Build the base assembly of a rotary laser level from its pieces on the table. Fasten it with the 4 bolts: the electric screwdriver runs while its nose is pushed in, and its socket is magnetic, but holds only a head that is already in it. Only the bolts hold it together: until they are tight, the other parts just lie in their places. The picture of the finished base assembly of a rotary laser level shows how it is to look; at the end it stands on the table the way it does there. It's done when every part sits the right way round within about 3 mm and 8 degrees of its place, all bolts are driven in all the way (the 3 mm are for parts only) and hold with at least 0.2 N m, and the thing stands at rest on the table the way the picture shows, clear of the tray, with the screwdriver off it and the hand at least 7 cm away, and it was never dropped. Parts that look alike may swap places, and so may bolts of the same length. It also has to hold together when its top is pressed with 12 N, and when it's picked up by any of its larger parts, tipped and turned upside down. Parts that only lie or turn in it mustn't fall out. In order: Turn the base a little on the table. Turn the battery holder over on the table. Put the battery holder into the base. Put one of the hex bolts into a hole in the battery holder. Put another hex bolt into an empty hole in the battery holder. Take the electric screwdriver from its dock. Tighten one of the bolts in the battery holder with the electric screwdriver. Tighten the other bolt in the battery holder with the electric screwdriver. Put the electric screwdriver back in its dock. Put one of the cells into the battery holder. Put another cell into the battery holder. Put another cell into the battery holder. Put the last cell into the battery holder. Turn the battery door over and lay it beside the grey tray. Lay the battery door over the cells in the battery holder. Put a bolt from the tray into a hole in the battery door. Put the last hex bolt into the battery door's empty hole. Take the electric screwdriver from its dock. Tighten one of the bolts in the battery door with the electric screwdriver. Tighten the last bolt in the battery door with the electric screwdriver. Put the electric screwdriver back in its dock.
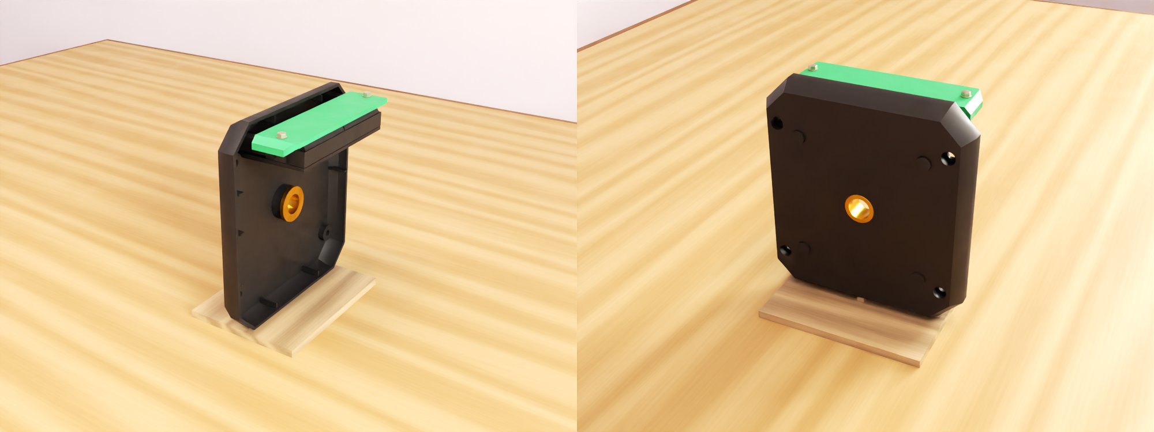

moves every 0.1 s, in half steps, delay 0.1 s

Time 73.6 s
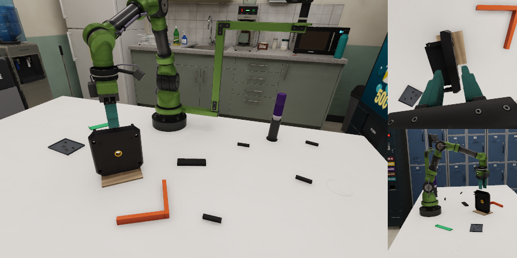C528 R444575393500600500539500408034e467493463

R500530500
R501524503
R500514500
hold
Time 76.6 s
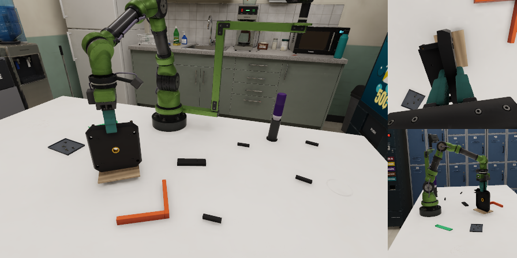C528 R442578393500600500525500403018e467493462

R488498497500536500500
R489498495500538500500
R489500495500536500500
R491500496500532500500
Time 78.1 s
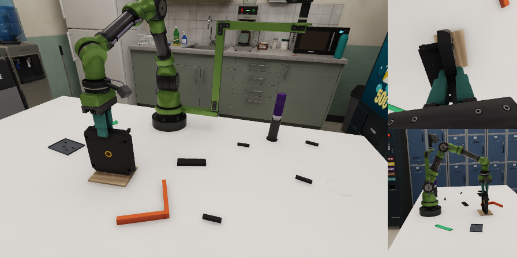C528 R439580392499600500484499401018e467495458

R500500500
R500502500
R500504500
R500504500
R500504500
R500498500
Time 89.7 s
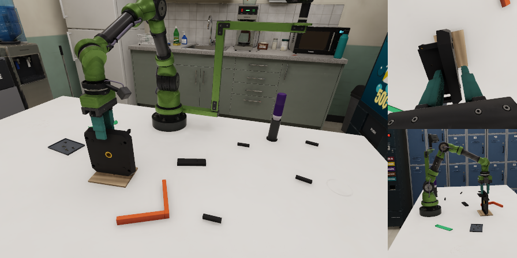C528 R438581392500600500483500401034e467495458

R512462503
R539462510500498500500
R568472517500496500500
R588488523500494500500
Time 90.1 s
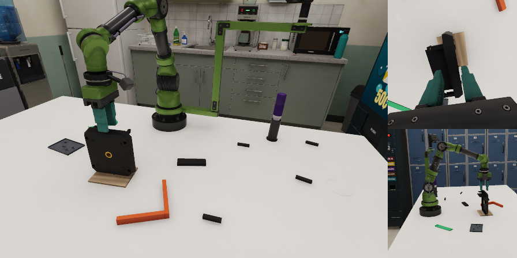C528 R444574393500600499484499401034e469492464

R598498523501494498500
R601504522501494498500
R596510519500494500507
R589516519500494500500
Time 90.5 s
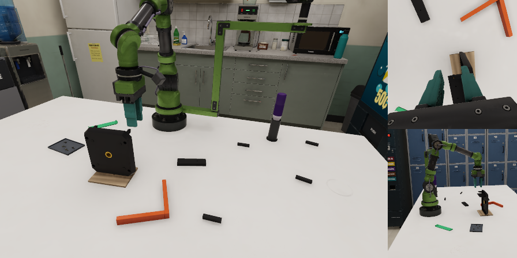C528 R463573398500600499488499401034e473490470

R577520518
R565528518501496498500
R558532515501494498500
R551536513
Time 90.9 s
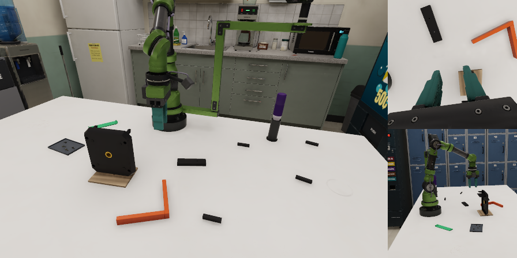C528 R481579402500600500492500400041e476490472

R549540514500496500500
R547542513498496499500
R545544511498496499500
R544546513500496500500
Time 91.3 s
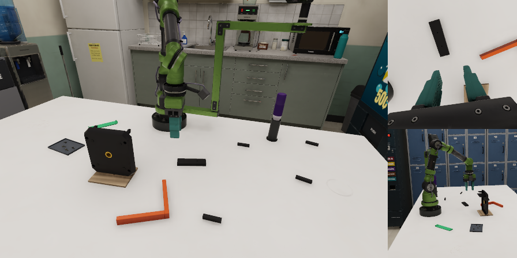C528 R492587405500600499495499400041e478490470

R543548512500496500500
R541546511
R541544511501496498500
R541546511501496498500
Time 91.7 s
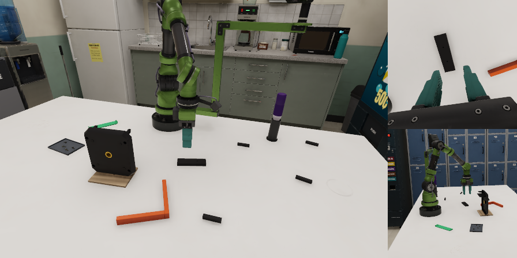C528 R500597407500600499497499400041e481492466

R543548512500496500500
R543546512498496499500
R538542511498496499507
R529534510
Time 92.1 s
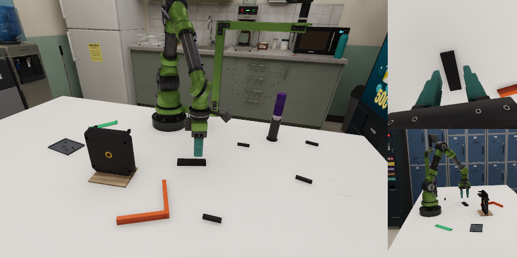C528 R509607409501600500501500400041e485495460

R518522505
R508510503
R502502501
hold
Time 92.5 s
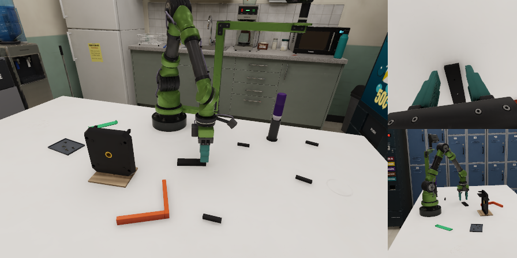C528 R514612411501600499501499400048e488497457

hold
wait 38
R500506500
R498516499500498500500
R498522499500498500497
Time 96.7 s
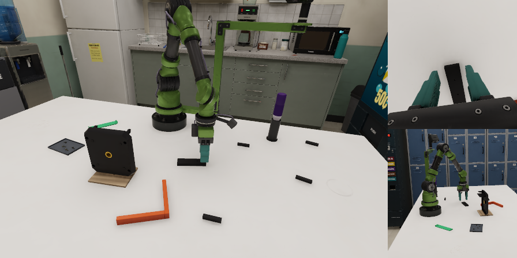C528 R514612411501600499501499400048e488497456

R500522500500500500508
R499520502
R499516502
R500512500
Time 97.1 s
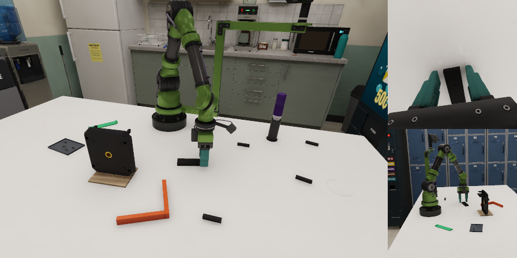C528 R513618411501600500502500400046e490499453

R500506500500500500497
hold
hold
R500498500500500500508
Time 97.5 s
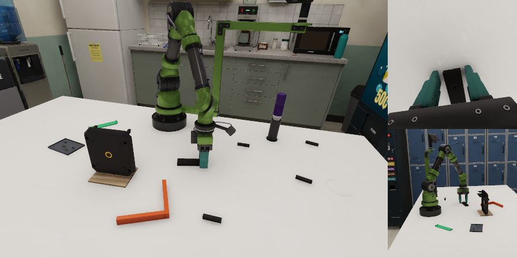C528 R513619411501600499502499400046e490499452

R500498500500500500497
hold
hold
R500500500500500500508
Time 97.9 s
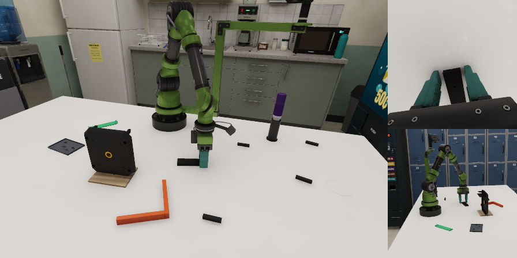C528 R513618411501600499502499400044e490499453

R500500500500500500497
hold
hold
hold
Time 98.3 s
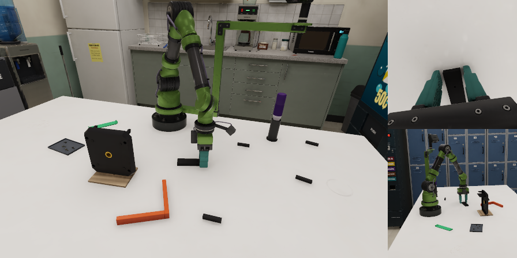C528 R513618411501600499502499400042e490499453

hold
hold
hold
R502500501500500500497
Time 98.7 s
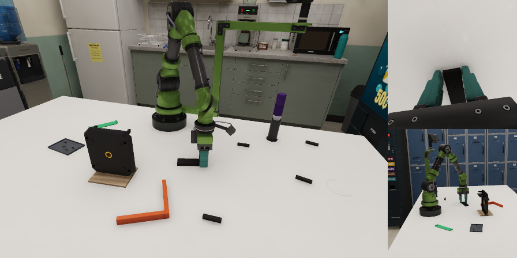C528 R513618411501600499502499400037e490499453

hold
R500500500500500500497
hold
R500502500500500500497
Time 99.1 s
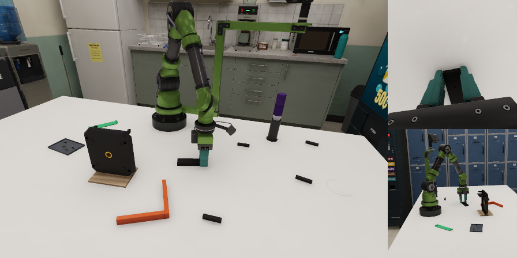C528 R513618411501600499502499400031e490499453

hold
hold
R500500500500500500496
R500500500500500500508
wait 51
R501490498
R503470499
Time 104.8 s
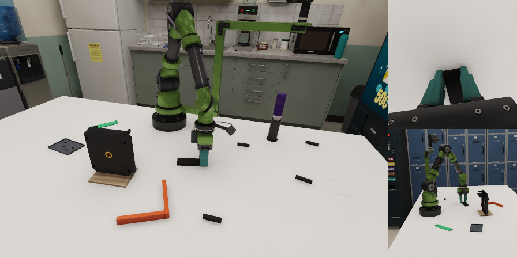C528 R513618411501600500502500400031e490499453

R506456502500500493500
R511454502502500479500
R515456503501500470500
R521456502500500464500
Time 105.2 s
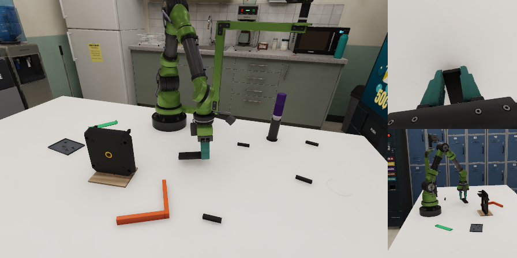C528 R515609411511599500502500400031e485496457

R522454503501500462500
R522454503503500461500
R522456503503498461500
R521456505503498461500
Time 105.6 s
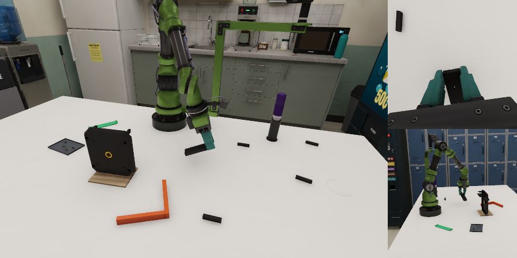C528 R520598412542591501502500400031e475492464

R522458507501500460500
R523462506501500460500
R524466504501500462500
R522472503501500462500
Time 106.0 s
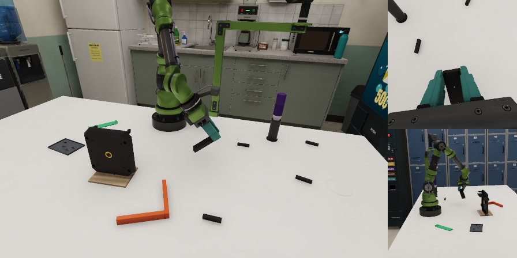C528 R525590413566575501502500400031e471492465

R521478502501500460500
R519484503501500460500
R521490505500500461500
R521494505501500462500
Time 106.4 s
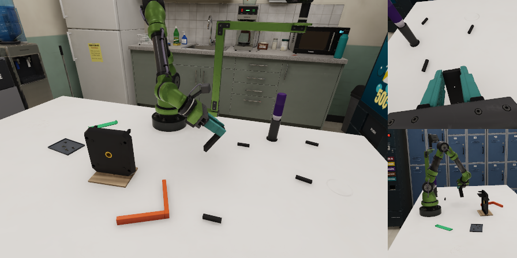C528 R530586414585552502502500400031e466495459

R520500506501498462500
R520506506500500461500
R521514505501500460500
R521520505503500461500e443578420
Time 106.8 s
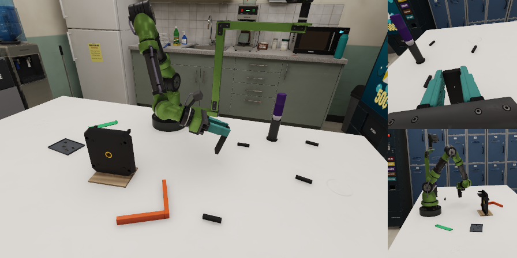C528 R534587415597525502502500400031e457504444

R519524503501500462500
R518524502499500466500
R515522503500500471500
R511516502502500479500
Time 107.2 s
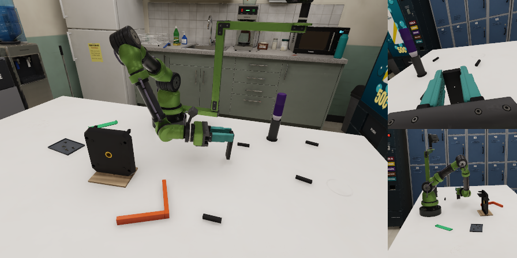C528 R538592415600502503503500400031e448520432

R506510502501500488500
hold
hold
hold
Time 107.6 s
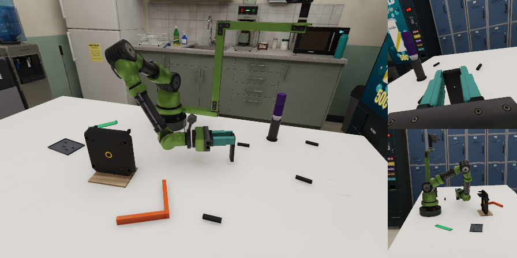C528 R539594416600494502502500400031e445529427

hold
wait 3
R500504500
R500510500
R497512501
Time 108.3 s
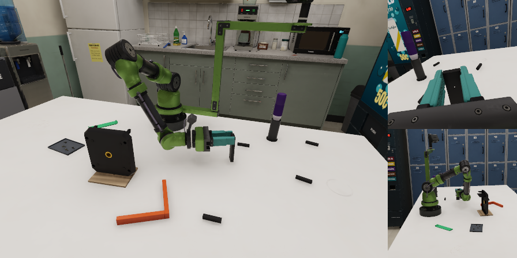C528 R539595416600495502502500400031e445530427

R487508501
R476506500
R470504501499500504500
R467506499499500512500
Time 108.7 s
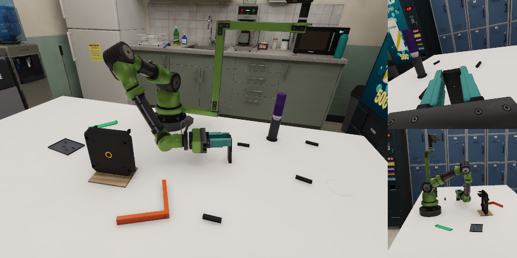C528 R535596416600495502502500400031e444530427

R467508499499500519500
R467510499500500524500
R471510500500500529500
R474510499500500532500
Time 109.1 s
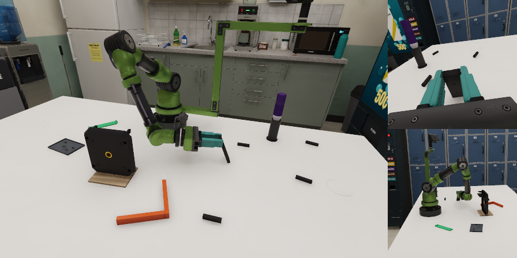C528 R528597416600510502502500400031e444523432

R477512499499500533500
R477514499500498536500
R477516499499498538500
R478516500499500538500
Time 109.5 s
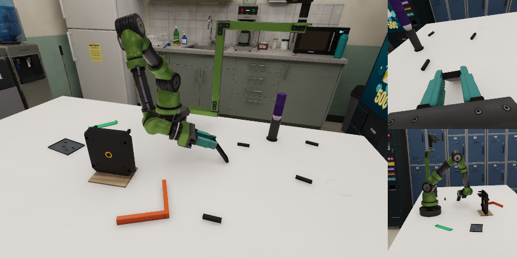C528 R523600415594535503503501400031e451510440

R478518500499500538500
R478518500499500538500
R479518498500500536500
R481520499500500536500
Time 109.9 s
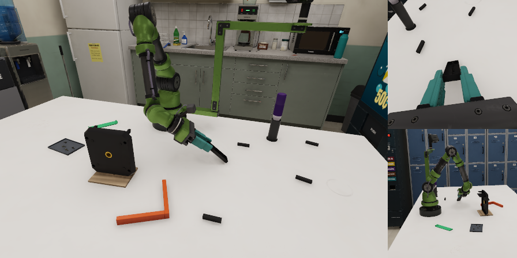C528 R518604415581559502503500400031e460502448

R481520499497500537500
R483522500497500537500
R484522499499500538500
R486522500500500536500
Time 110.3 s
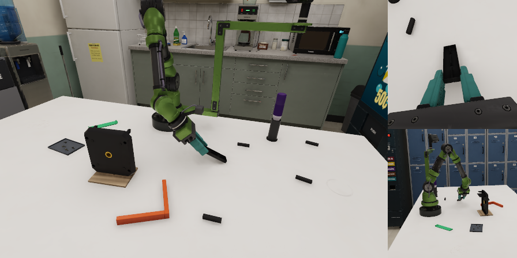C528 R514609415559581501503500400031e470496454

R488522499500500536500
R490524500499500538500
R492524502499500538500
R493522500500500536500
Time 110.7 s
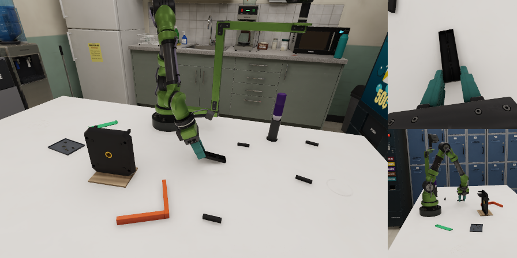C528 R511614415535594501503500400031e478495456

R494522498500502536500
R494522501499502538500
R494520501499500538500
R496516499499500530500
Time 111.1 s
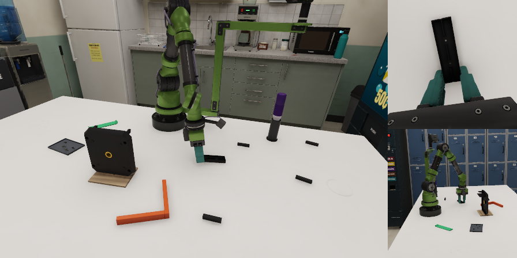C528 R511618415512599500503500400031e487496457

R497508501500500517500
hold
hold
hold
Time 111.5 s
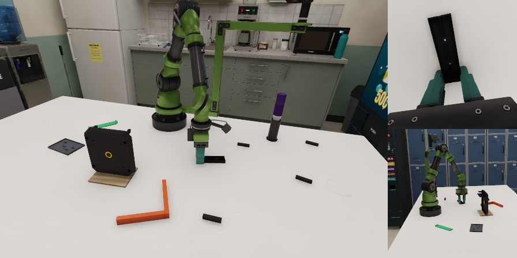C528 R510619415501600500503500400031e495498458

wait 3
R500504500500502500514
R500504500500502500511
R500502500500500500500
hold
hold
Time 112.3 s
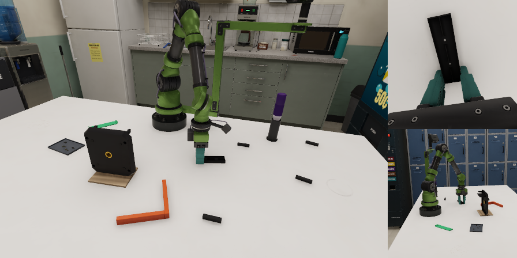C528 R510619415500600500503500400041e495498457

hold
hold
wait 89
R500492500500500500497
R501476503500500500508
